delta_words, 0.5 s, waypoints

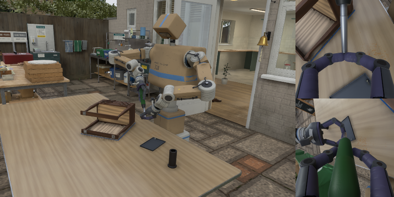R -16 429 1458, 18 68 -71, -32 73 61, 23, tips 0 -20 145, 0 20 146. L 3 529 1358, -41 71 58, 89 19 41, 0, tips 0 6 130, 0 -6 130. Base. Camera 654, 1 28 96, 100 -4 0

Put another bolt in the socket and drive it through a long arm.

R left 1 up 1 near 1 tipaway 4 cw 15 tipright 15 close 15t500526487i500461478 L right 0t500494497i500514489 B500500500
